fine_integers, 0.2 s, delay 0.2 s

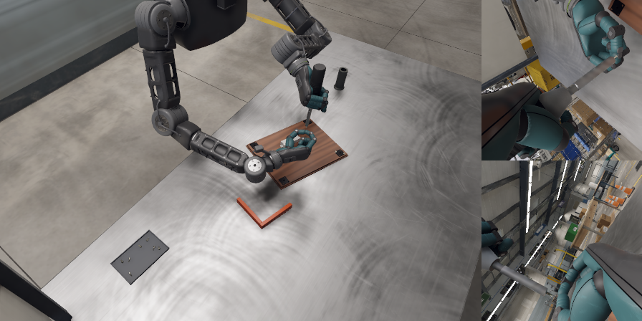R 539 -64 166, -30 92 24, 95 30 2, 0, tips 18 40 105, 20 50 107, 6 45 66, -10 42 59. L 597 -47 301, 88 40 -25, -31 89 33, 0, tips 37 -63 102, 19 -34 73, 5 -34 72, -9 -30 68. Base. Camera 936 -801 962, -45 47 -76, 72 69 0
53862,-6350,16626,-8197,-11506,-10735,0,1751,4016,10518,1985,5032,10744,637,4457,6629,-998,4192,5886,59736,-4692,30143,-724,18546,5488,0,3654,-6349,10225,1941,-3450,7291,536,-3410,7180,-892,-2972,6801,0,0,0

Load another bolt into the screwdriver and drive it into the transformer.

54369,-9208,15813,-8299,-11625,-10677,0,1750,4165,10487,2018,4800,10580,638,4457,6640,-996,4190,5895,59437,-4422,30006,-607,18614,5323,0,3442,-7406,9613,2100,-4244,5336,567,-4311,5282,-927,-4175,4751,-3,0,0
